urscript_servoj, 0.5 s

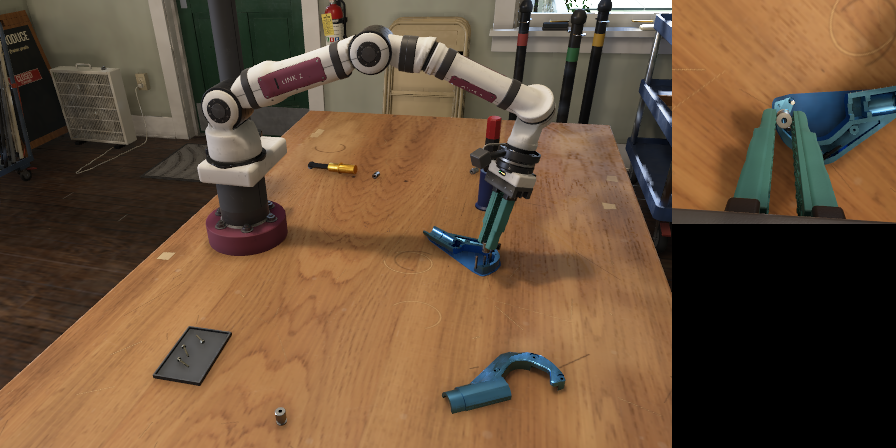R joints -2 64 50 -37 94 -60, 499 -23 69, -21 -17 -96, -60 80 -1, 13. Camera 508 -885 581, -29 82 -49, 95 30 -5
servoj([-0.0291, 1.1234, 0.8760, -0.6424, 1.6338, -1.0513])
rq_move(213)

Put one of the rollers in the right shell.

servoj([-0.0304, 1.1395, 0.8643, -0.6345, 1.6198, -1.0449])
rq_move(255)
